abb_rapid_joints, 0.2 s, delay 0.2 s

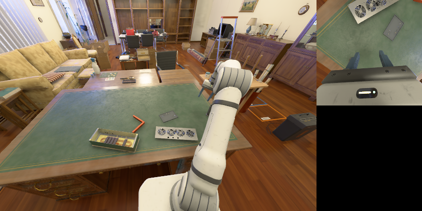R joints 32 39 69 11 84 0, 595 -278 229, -6 28 -96, 57 80 20, 60. Torso joints 430. Base. Camera 7 140 709, 74 -9 -66, -12 -99 0
MoveAbsJ [31.7,39.4,69.3,11.5,83.6,0.1], vmax, fine, tool0;
g_MoveTo 59.6;
Set_torso [430.0];
Set_base [0.0,0.0,0.0];

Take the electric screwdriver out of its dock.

MoveAbsJ [35.0,43.4,59.9,3.4,80.0,-5.8], vmax, fine, tool0;
Set_base [-0.1,0.0,0.0];
